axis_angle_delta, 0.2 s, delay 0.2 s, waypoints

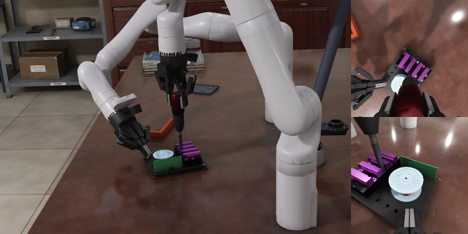R 475 -5 798, -61 50 -61, 63 77 1, 0. L 365 17 968, -2 -5 -100, -84 54 -1, 37. Camera 175 1571 1524, 12 -92 -36, -99 -10 -7

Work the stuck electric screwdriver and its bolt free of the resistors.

right position: 0.3 -0.6 -2.5; rotation: -0.80 -0.46 -0.38 2.2
left position: -0.1 0.0 0.3; rotation: -0.25 0.97 -0.01 0.9; gripper: 2.8
